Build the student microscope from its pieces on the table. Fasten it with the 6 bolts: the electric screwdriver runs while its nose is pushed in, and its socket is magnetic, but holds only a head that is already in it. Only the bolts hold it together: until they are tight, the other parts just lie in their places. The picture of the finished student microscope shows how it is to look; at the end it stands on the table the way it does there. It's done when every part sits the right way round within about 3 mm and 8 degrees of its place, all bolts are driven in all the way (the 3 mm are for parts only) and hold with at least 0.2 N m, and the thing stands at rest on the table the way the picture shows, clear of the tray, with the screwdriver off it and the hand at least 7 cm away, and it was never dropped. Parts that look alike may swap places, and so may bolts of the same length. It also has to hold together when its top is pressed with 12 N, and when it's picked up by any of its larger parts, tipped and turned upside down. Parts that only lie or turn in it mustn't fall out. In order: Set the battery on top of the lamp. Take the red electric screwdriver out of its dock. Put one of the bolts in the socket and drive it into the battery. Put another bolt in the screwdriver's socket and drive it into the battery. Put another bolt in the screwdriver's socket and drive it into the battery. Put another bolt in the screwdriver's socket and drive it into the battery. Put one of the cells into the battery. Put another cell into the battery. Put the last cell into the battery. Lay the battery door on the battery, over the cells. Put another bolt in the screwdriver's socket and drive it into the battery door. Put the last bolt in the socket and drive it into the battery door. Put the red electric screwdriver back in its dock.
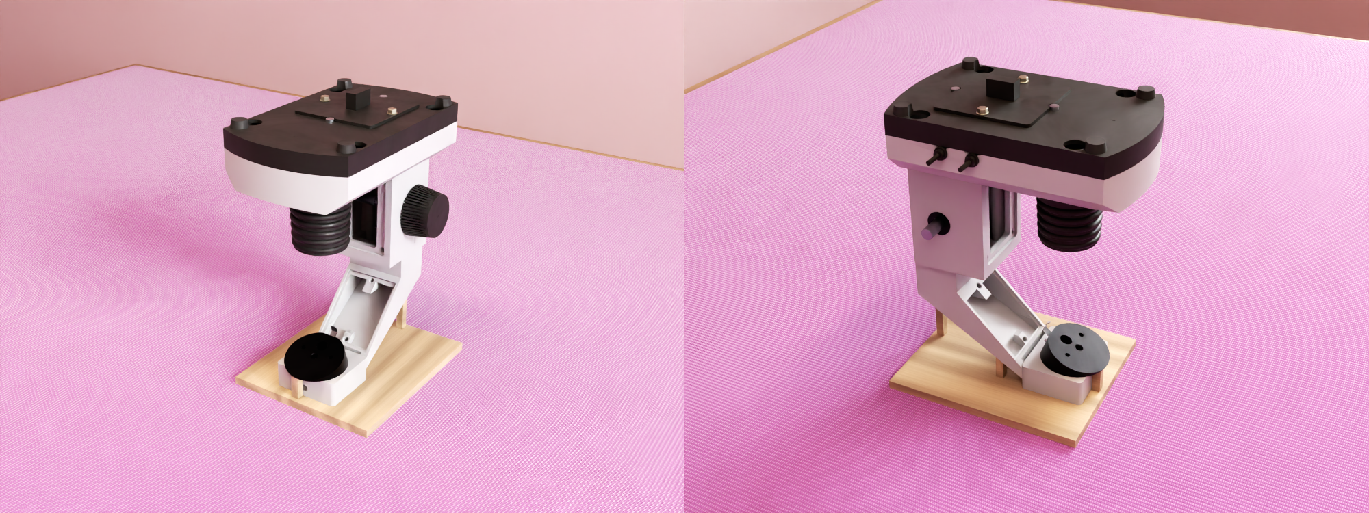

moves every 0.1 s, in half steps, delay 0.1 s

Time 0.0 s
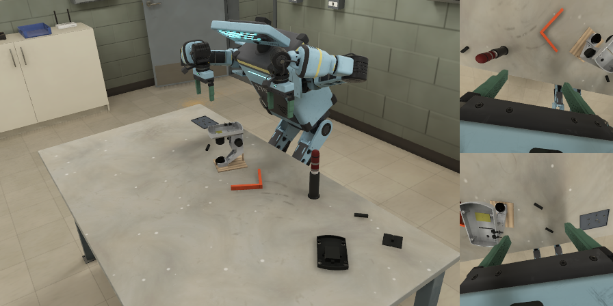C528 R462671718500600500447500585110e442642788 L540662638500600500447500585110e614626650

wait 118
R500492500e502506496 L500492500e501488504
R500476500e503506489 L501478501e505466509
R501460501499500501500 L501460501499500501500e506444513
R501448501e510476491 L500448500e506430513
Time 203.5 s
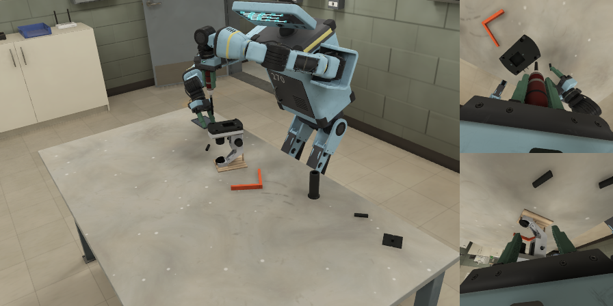C528 R464708715529582452557525578062e458662819 L470648687500600500426500567031e538610654

R484552509542470541500 L499522493500540500500
R484550509542470538500 L500516500500526500500e503504495
R487550509539472532500 L501508501499514501500
R488550508534476526500
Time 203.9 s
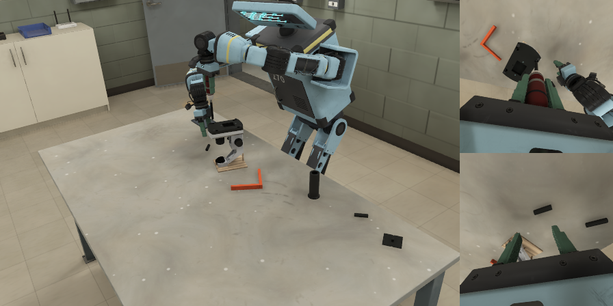C528 R461719716510598483532513594062e456658804 L470653685500600500446500584031e538613652

R493550507523482517500
R496544504514488509500e503506470 L499498501
R498534504507496505500 L499498501
R499520501
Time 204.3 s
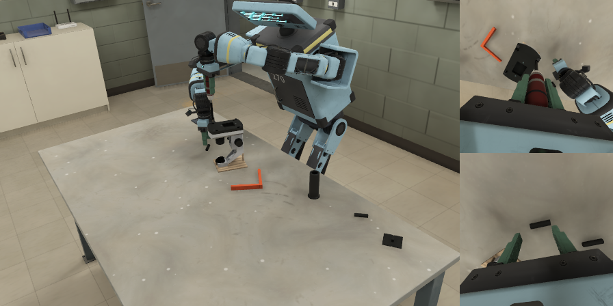C528 R459730718500600500519500598062e456659794 L470653685500600500447500585031e538613652

R500510500500500500500
hold
hold
hold
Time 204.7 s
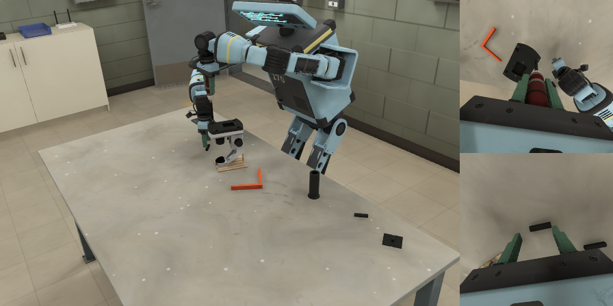C528 R459731718500600500520500598062e457660793 L470653685500600500447500585031e538613652

hold
hold
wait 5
L500500500
L500504500
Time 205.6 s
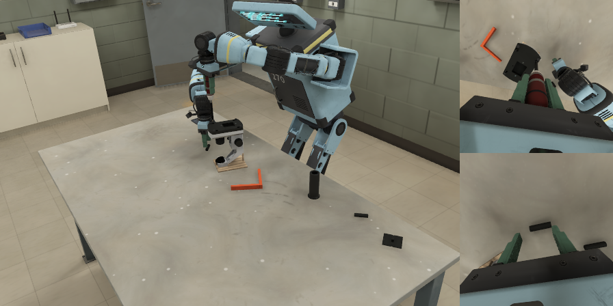C528 R459731718500600500520500598062e457660793 L470653685500600500447500584031e538613652

L501508501
L501510501
L501510501
L501510501
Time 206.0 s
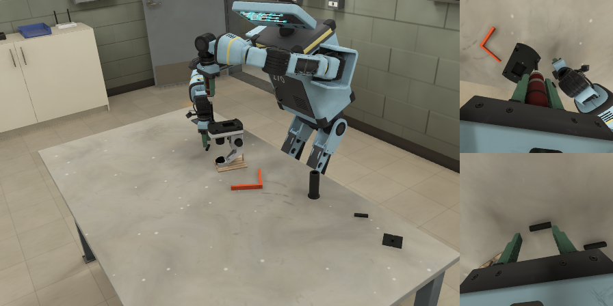C528 R459731718500600500520500598062e457660793 L470655686500600500446500584031e538614651

L501510501
L500510500
L500508500
L500508500
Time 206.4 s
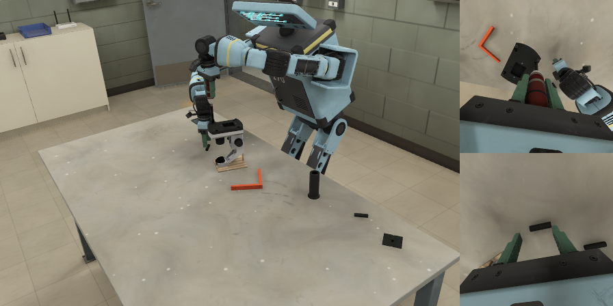C528 R459731718500600500520500598062e457660793 L470657686500600500447500584031e538615651

L500510500
L500498500
hold
hold
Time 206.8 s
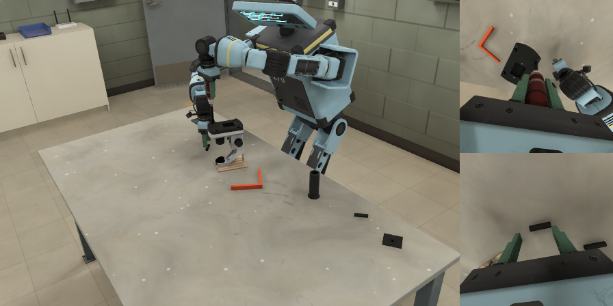C528 R459731718500600500520500598062e457660793 L470657686500600500446500584031e538615651

hold
hold
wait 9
L501500499
L500502497
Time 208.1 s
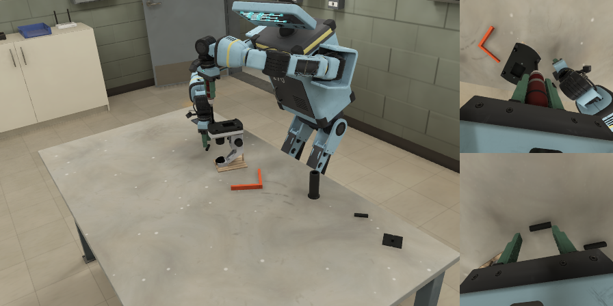C528 R459731718500600500520500598062e457660793 L470658686500600500447500585031e538615651

L500502497
L500502497
L501502499
L501502499500500500500
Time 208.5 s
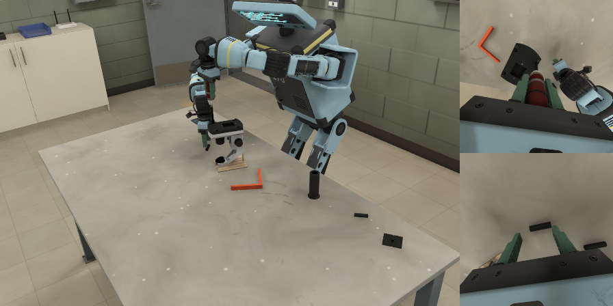C528 R459731718500600500520500598062e457660793 L470658685500600500447500585031e538616650

L503502500
hold
L503502503
L500502503
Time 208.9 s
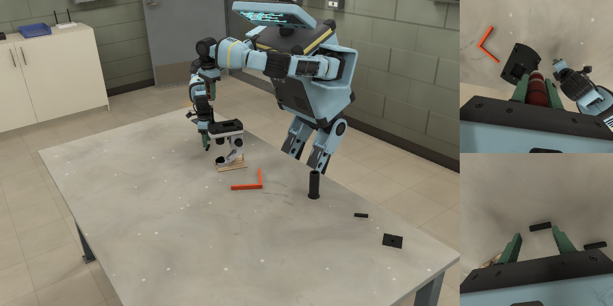C528 R459731718500600500520500598062e457660793 L470659685499600500447499585031e538616650

L500502503
L499502501
L499502501
hold
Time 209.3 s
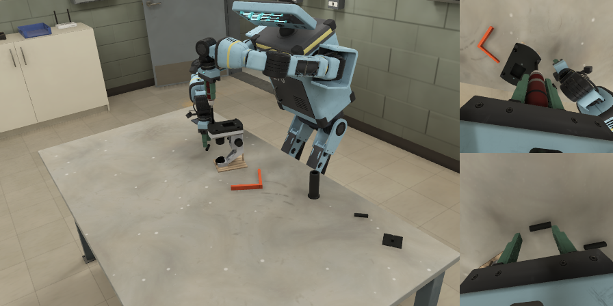C528 R459731718500600500520500598062e457660793 L470659686500600500446500584031e538616650

L497500500
hold
L499500499
hold
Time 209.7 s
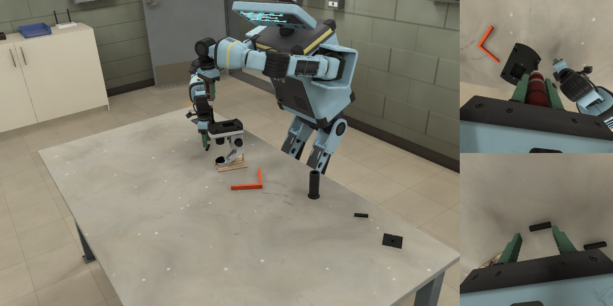C528 R459731718500600500520500598062e457660793 L470659685500600500447500584031e538616651

L500500497
hold
L501500499
L501502501
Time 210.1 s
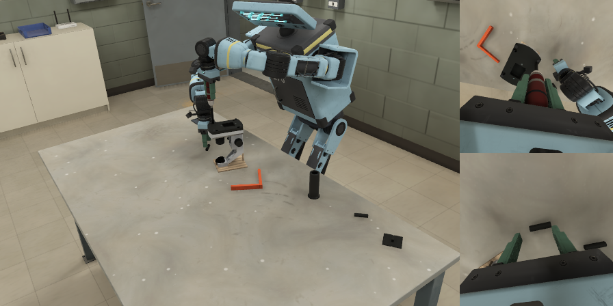C528 R459731718500600500520500598062e457660793 L470659685500600500447500585031e538616650

hold
hold
hold
hold
Le490542498
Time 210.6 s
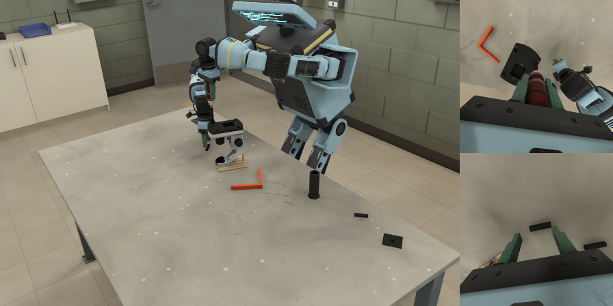C528 R459731718500600500520500598062e457660793 L470659685500600500447500585031e538616650

hold
hold
hold
hold
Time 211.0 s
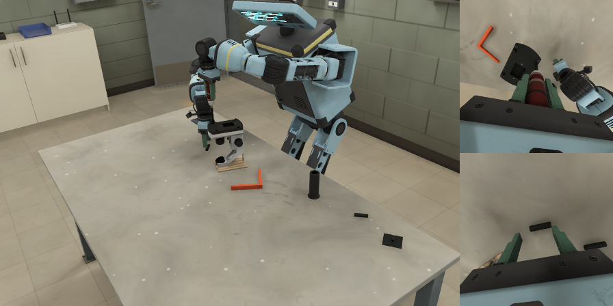C528 R459731718500600500520500598062e457660793 L470659685500600500447500585031e537621650

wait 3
L500506500
L500510500
L500514500
L500514500
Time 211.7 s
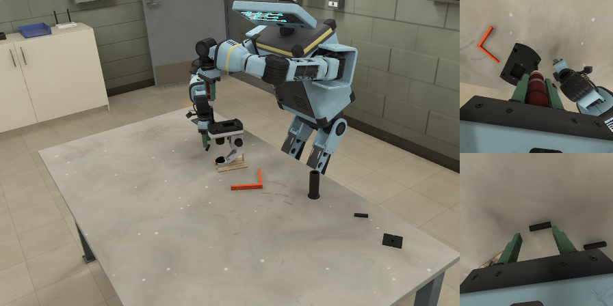C528 R459731718500600500520500598062e457660793 L470660686499600500447500585031e537622650

L500512500
hold
L500512500
hold
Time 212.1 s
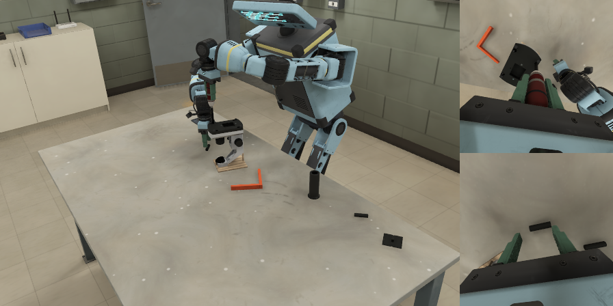C528 R459731718500600500520500598062e457660793 L470660686499600500447500585031e537622649

hold
L499512499
hold
L499514501
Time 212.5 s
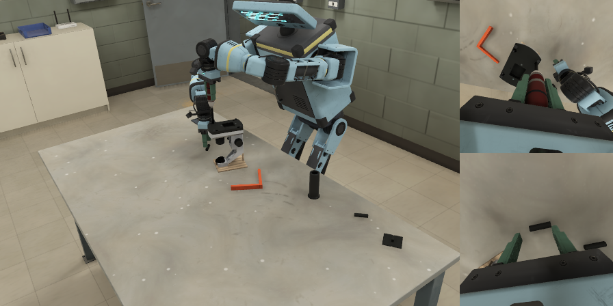C528 R459731718500600500520500598062e457660793 L470660686499600500447500585031e537622649

hold
L500514500
hold
L499514499
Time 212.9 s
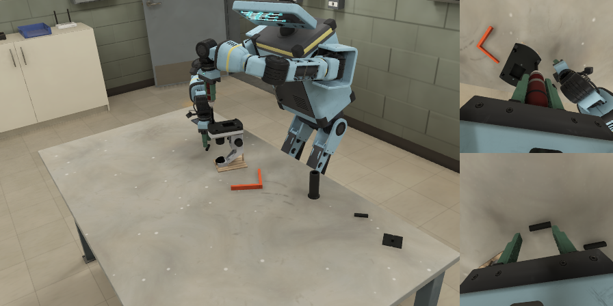C528 R459731718500600500520500598062e457660793 L470660686499600499447500585031e537622650

hold
hold
L500516500
hold
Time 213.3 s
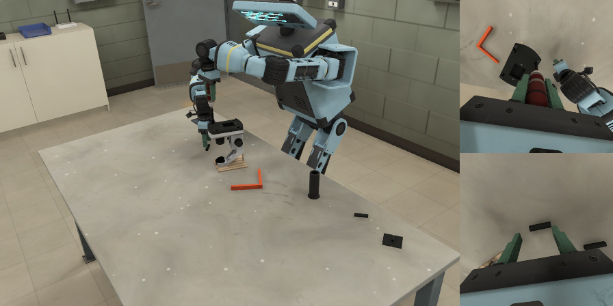C528 R459731718500600500520500598062e457660793 L470661685499600500447500585031e537622649

hold
hold
hold
hold
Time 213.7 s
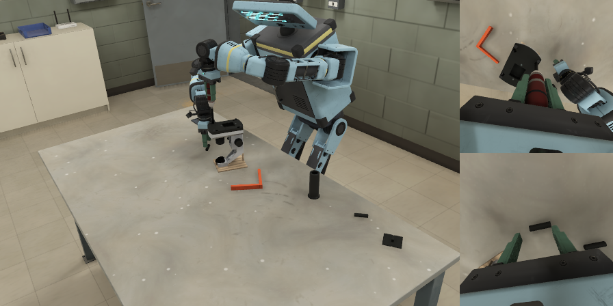C528 R459731718500600500520500598062e457660793 L470661686499600500447500585031e537622649

hold
hold
hold
hold
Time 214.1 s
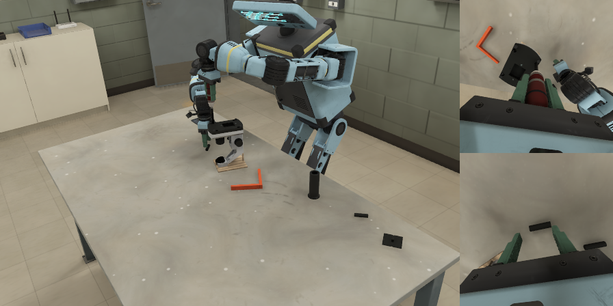C528 R459731718500600500520500598062e457660793 L470661686499600500447500585031e537623649

hold
hold
hold
hold
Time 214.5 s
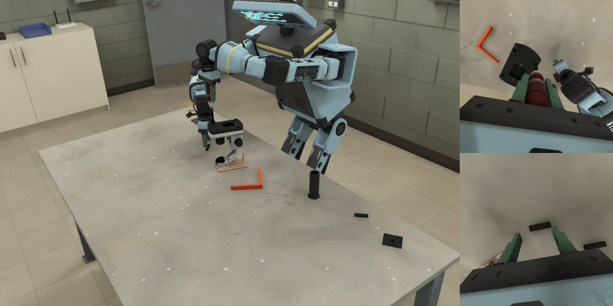C528 R459731718500600500520500598062e457660793 L470661686499600500447500585031e537623649

hold
hold
hold
hold
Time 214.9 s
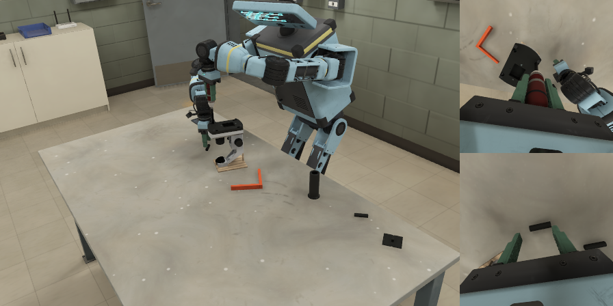C528 R459731718500600500520500598062e457660793 L470661686499600500446500584031e537623649

hold
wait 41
L500508500
L500502500
L500492500
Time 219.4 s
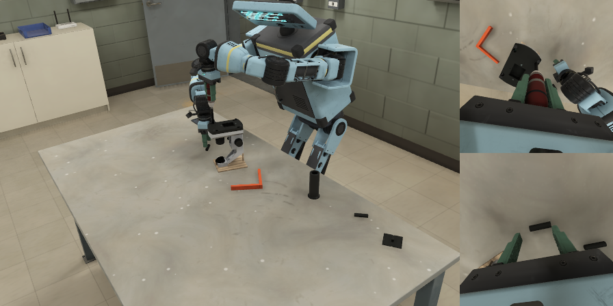C528 R459731718500600500520500598062e457660793 L470661686499600500447500584031e537623649

L500480500
L503464497e504468504
L513448491e514452498
L528454477
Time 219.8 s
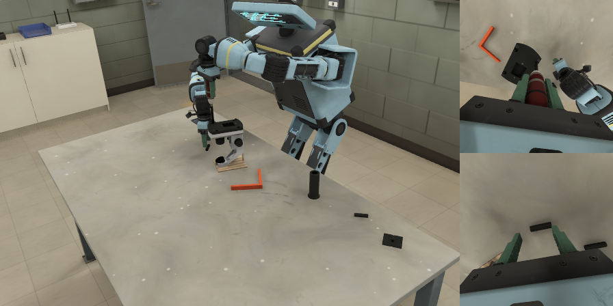C528 R459732718500600500520500598062e457660793 L471656685500600500447500585031e537619650

L546460462e546462462
Re500502500 L564482446e563474441
L574488436501500499500
L582506432
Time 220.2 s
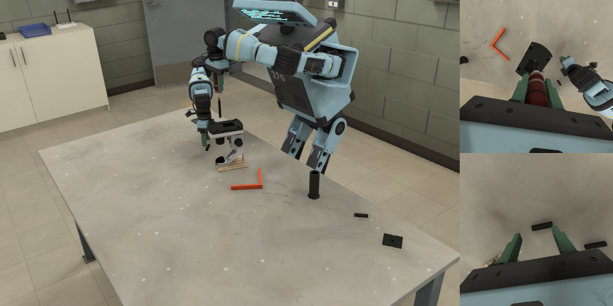C528 R459732717500600500520500598062e457658793 L482649676499600500447500585031e547611642

L580482434
L582496432e583502442
Re500504500 L580498431
L579494432e592490458
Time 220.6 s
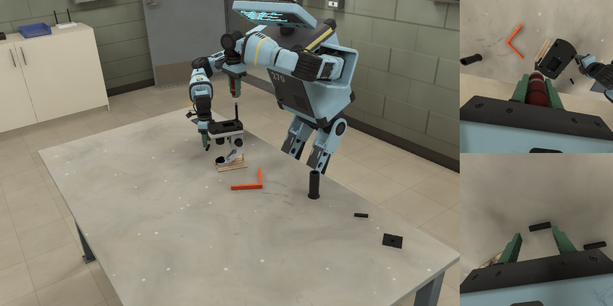C528 R459731718500600500520500598062e457659793 L499648661500600500447500585031e563613628

L580500434
L579484435e594494470
L580502434
L574496436
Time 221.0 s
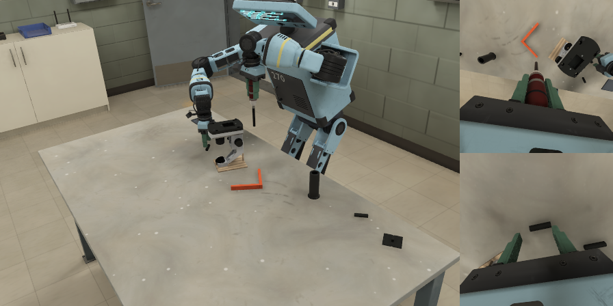C528 R459731718500600500520500598062e457659793 L516648647500600500447500585031e583613620

L562496447
L545496463
L527496479
L510498491
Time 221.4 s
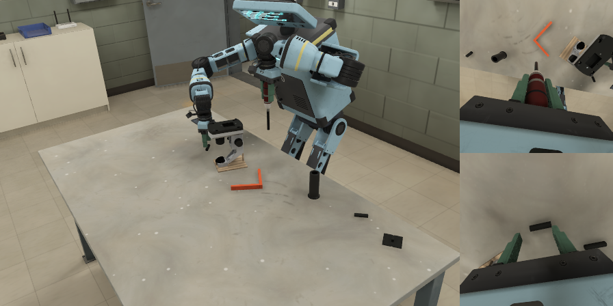C528 R459731718500600500520500598062e457659793 L528647637500600501447500585031e598617616

hold
hold
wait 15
R500502503
R500506506500500500503
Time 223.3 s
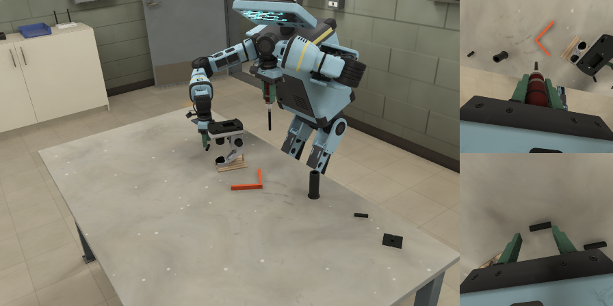C528 R459731718500600500520500598062e457659793 L529647636500600500447500585031e599617616

R502512509
R502518511500500500497
R501520510
R501520504500500500497
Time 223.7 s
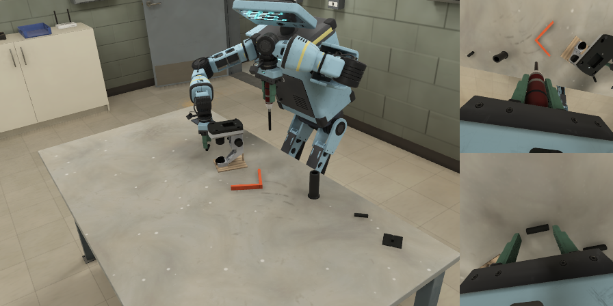C528 R459734720500600500520500598062e457660794 L529647636500600500447500585031e599617616

R501514501500500500496
R500510500
hold
hold
